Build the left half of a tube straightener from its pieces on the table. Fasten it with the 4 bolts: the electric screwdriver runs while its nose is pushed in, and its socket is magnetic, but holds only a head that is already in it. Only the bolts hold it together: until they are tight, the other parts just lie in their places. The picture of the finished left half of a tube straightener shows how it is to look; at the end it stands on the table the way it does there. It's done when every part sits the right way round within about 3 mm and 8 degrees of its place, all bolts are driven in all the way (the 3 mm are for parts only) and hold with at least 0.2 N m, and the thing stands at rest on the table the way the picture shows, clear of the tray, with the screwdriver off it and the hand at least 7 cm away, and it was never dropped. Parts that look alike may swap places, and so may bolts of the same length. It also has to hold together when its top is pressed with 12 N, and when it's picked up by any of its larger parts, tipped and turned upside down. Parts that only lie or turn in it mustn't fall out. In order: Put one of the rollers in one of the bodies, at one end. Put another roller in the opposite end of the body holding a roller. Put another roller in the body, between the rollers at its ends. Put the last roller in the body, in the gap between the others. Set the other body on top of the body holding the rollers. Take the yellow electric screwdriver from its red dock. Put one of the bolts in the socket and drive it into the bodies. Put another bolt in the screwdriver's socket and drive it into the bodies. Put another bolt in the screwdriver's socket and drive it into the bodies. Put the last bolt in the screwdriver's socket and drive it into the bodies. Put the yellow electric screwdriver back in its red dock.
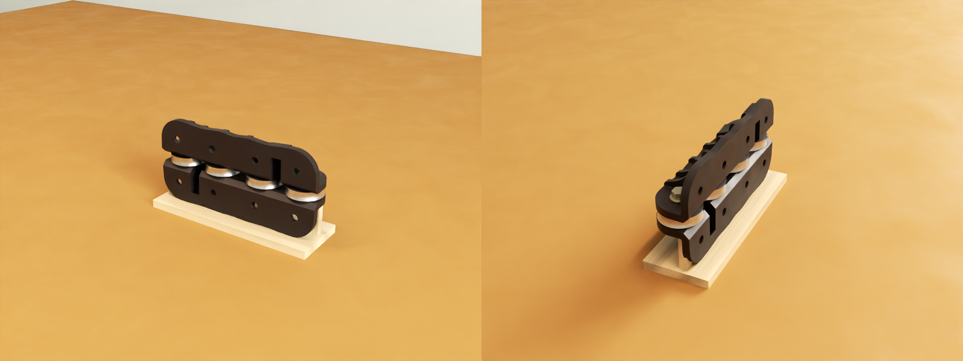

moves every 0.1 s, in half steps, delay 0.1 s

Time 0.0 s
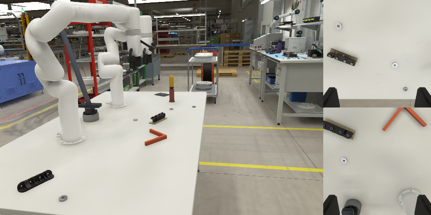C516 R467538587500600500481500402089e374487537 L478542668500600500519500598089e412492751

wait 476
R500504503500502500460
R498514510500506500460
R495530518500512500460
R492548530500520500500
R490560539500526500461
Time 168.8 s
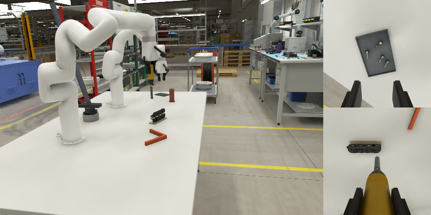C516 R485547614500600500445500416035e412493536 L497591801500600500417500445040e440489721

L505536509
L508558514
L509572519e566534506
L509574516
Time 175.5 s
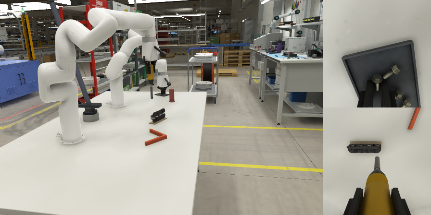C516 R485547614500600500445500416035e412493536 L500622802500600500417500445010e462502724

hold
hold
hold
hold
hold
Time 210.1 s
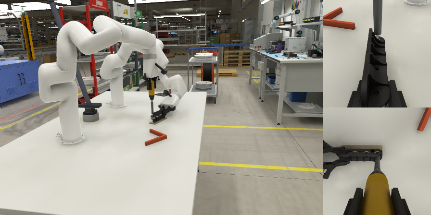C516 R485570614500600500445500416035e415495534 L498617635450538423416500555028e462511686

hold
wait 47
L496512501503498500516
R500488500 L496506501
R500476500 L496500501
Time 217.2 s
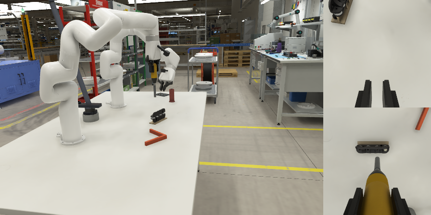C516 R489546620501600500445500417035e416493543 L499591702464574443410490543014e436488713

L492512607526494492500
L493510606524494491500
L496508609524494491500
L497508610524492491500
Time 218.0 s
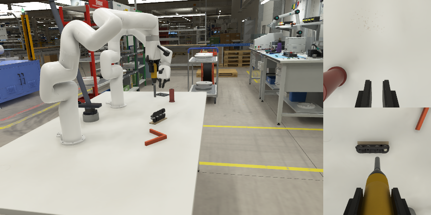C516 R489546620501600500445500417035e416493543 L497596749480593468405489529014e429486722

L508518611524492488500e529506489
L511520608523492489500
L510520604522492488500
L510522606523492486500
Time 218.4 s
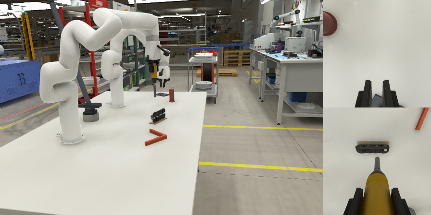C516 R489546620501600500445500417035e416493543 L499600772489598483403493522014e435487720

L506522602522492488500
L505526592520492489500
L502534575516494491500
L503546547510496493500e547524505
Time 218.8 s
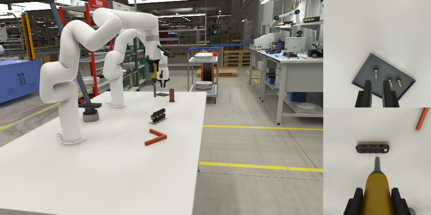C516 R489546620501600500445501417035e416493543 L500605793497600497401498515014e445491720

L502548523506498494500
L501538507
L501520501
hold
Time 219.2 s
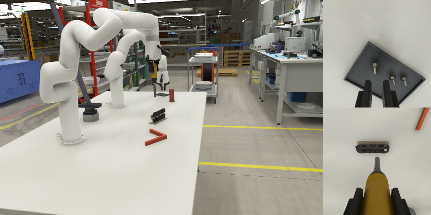C516 R489546620501600500445500417035e416493543 L500613798500600500401500514014e453495722

L500500500
hold
hold
hold
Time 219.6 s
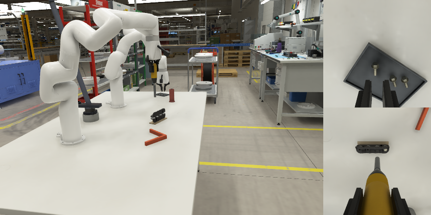C516 R489546620501600500445500417035e416493543 L500614798500600500401500514014e453496722

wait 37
L500502500
L500510500
L500522500500502500500
L503528500
L503528500500502500500
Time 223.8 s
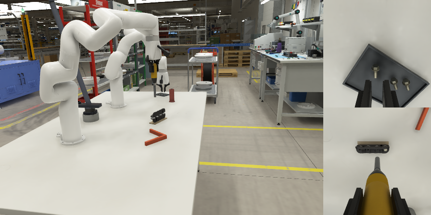C516 R489546620501600500445500417035e416493543 L500616798500600500401501515014e455497722

L503522500
L500520500
L500514500
hold
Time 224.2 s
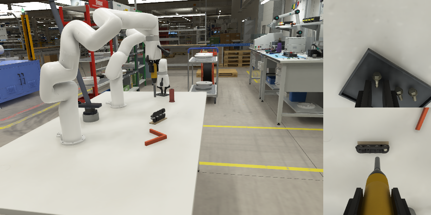C516 R489546620501600500445500417035e416493543 L501621798500600500401500516014e458499723

hold
L500500500500500500486
hold
hold
hold
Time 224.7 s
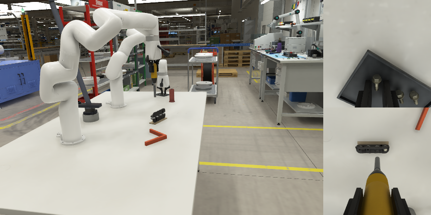C516 R489546620501600500445500417035e416493543 L501622798500600500401500516012e458499724

hold
hold
hold
hold
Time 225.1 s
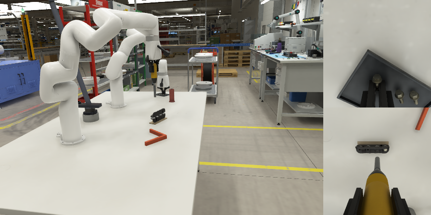C516 R489546620501600500445500417035e416493543 L501622798500600500401500516004e458499724

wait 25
L500498500
L499484499
L500466497e482486487
L503442494
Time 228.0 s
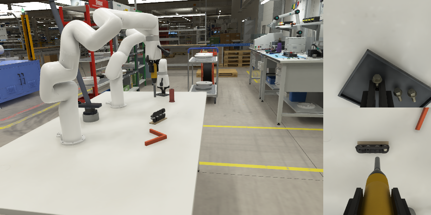C516 R489546620501600500445500417035e416493543 L501619797501600500401501516004e458499723

L502426484497502503500
L500426462493504507500
L498440431486506511500
L495458408480508514500
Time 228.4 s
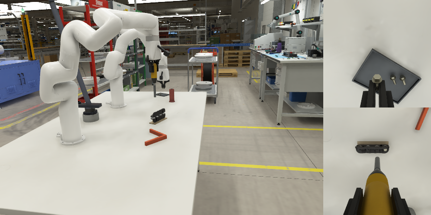C516 R489546620500600500445500417035e416493543 L501605791498600496402499518004e448492720

L493472402477506516500e465486495
L497478392476508515500
L499478391476508515500
L497480392476508515500
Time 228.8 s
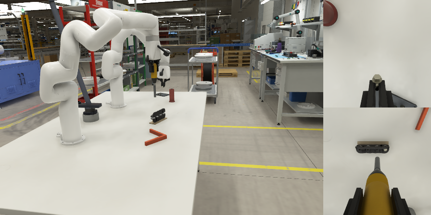C516 R489546620500600500445500417035e416493543 L500599770489598482403493524004e437488720

L500482390476508515500
L500482392476508512500
L498482394476508512500
L499484391476508512500
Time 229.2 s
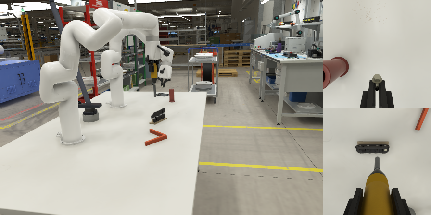C516 R489546620501600500445500417035e416493543 L500595747478592466406489531004e433487720

L500488390474508513500
L500490390474506511500
L499490391474506511500e519506476
L496490388474506511500
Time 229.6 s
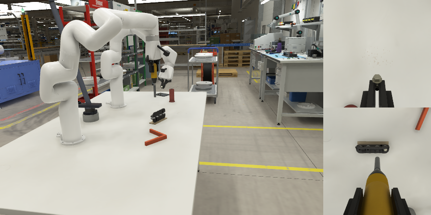C516 R489546620501600500445500417035e416493543 L500592724469582452408487538004e435487718

L496494391474506511500
L497500395474506511500
L499504391474506511500
L500504392473504509500
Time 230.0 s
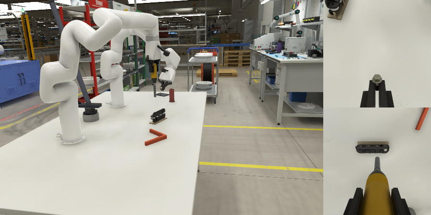C516 R489546620501600500445500417035e416493543 L499592701460570441412487545004e439489713

L501506394473504509500
L500508395473504509500
L500508390473504509500e536524463
L500508390474502508500
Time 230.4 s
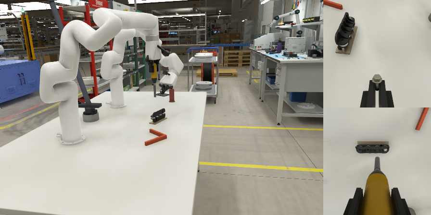C516 R489546620501600500445500417035e416493543 L499593678453554430414490550004e446492706

L499510391474502508500
L498510397473502509500
L494510395473502509500e533534463
L496510397474500508500
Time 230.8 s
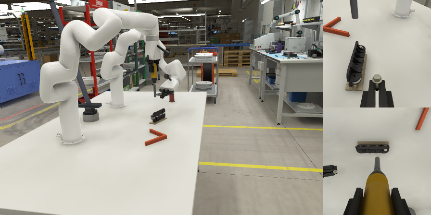C516 R489546620501600500445500417035e416493543 L499595655448537423416495554004e453498699

L494510398476500506500
L490508411481500507500
L481506425487500504500
L476506440
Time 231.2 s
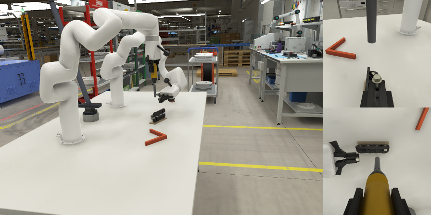C516 R489546620501600500445500417035e416493543 L497596635445522419417499556004e459505692

L469506444497498500500
L474504458
L484502474
L490502487500500500500
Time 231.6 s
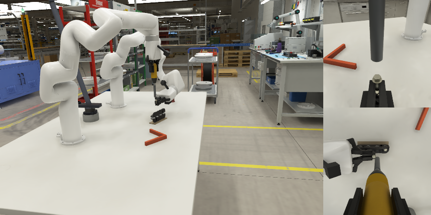C516 R489546620501600500445500417035e416493543 L492597624446520418416500555004e457505690

hold
hold
hold
hold
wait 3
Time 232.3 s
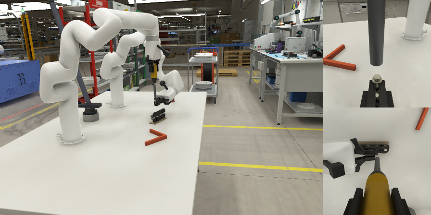C516 R489546620501600500445500417035e416493543 L491597623446520418417500555004e456504689

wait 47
R500504500
R500514503
R500520503
R501518501
R501514501 L500498500
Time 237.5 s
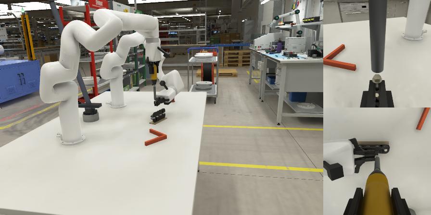C516 R489549621500600500445500417035e417494543 L491597623446520418417500555004e456504689

R500510500
R500506500
R501508499
R501508499
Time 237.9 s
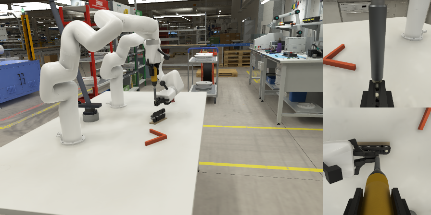C516 R489551621501600500445500417035e417494542 L491597623446521418417500555004e456504689

R500510497
hold
R500508500
R500508500
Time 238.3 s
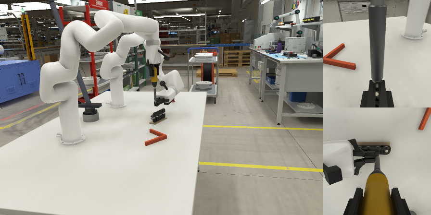C516 R489552621500600500445501417035e417494542 L491598623446521418417500555004e456504689

hold
R500508497
hold
hold
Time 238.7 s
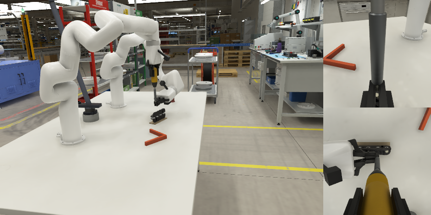C516 R489553621501600500445500417035e417494542 L491597623446521418417500555004e456504689

R499506499
hold
hold
hold
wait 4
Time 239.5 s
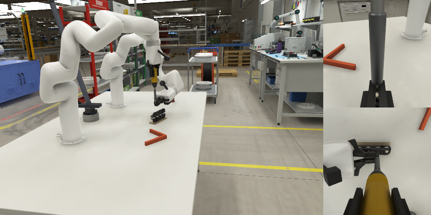C516 R489553621501600500445500417035e417494542 L491598623446521418417500555004e456504689

hold
hold
hold
hold
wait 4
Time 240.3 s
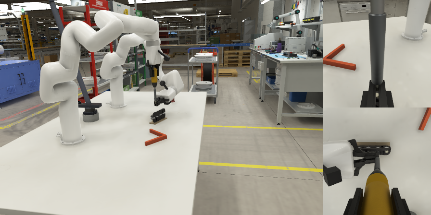C516 R489553621501600500445500417035e417494542 L491597623446521418417500555004e456504689

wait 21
R500502500 L500498500499500501538
R499498499
R499496499
L500500500
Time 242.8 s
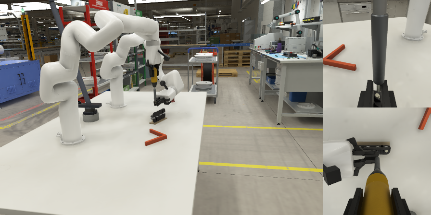C516 R489553621500600500445500417035e417494542 L491597623446520418417500555014e456504689

L504504507
L511508520503500500500e503504497
R500502500 L520518536509500495500
R500514500 L526534545517500489500
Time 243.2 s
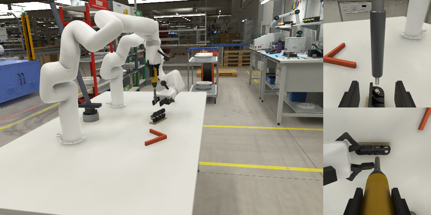C516 R489553621501600500445500417035e417494542 L492598626446522419417500555044e457505689

R499526499 L528548547520498486500
R501532499 L525550537517498489500
R501534499 L516550526513500490500
R500536500 L508550512509500495500
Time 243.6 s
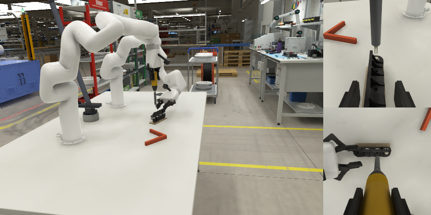C516 R489559620500600500445500417035e418494541 L498608635449536422416500554044e458506689

R500532500 L501544501
R501524501 L497534497501500499500
R499514501 L499520499501500499500
hold
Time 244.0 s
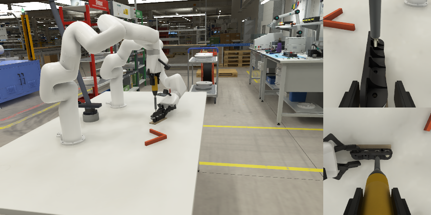C516 R489565621500600500445500417035e419495540 L498616635450539423416500555044e461510687

hold
hold
L500500500500500500460
L500500500500500500460
L500500500500500500460
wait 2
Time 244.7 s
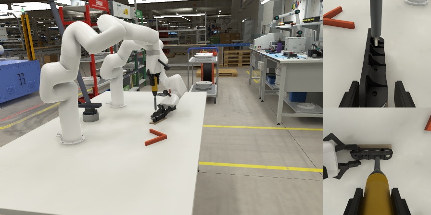C516 R489566621501600500445500417035e419495540 L498617635450539423416500555044e461510687

L500500500500500500460
L500500500500500500467
hold
hold
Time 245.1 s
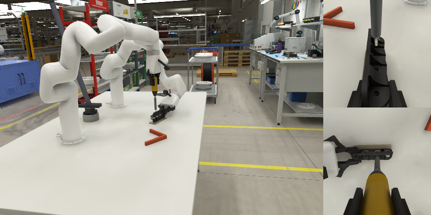C516 R489566621501600500445500417035e419495540 L498617635450539423416500554028e461510687

hold
hold
hold
hold
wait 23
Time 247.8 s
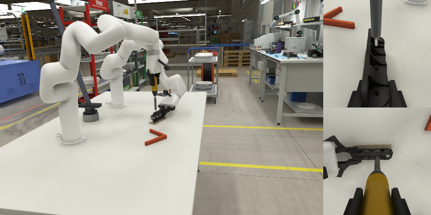C516 R489566621501600500445500417035e419495540 L498617635450539423416500554028e461510687

hold
hold
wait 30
R500500500
R500504500
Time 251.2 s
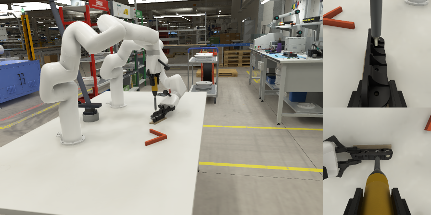C516 R489566621501600500445500417035e419495540 L498617635450539423416500554028e461510687

R500508500
R500508500
R500506500
R500506500
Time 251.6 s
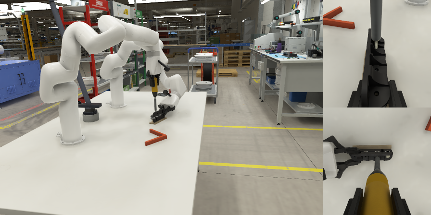C516 R489567621501600500445500417035e419496540 L498617635450539423416500554028e461510687

R500506500
R500504500
hold
R500500500
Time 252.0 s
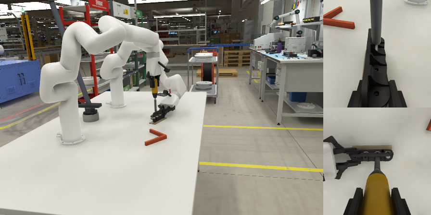C516 R489569621501600500445500417035e420496540 L498617635450539423416500554028e461510687

R500500500
R499502499
hold
R500500500
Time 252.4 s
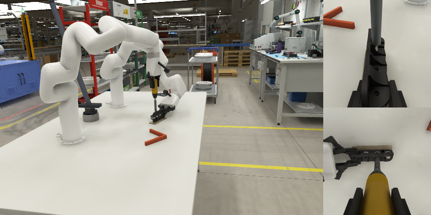C516 R489569621501600500445500417035e420496540 L498617635450539423416500554028e461510687

R500500500
R500502500
R500504500
R501506501
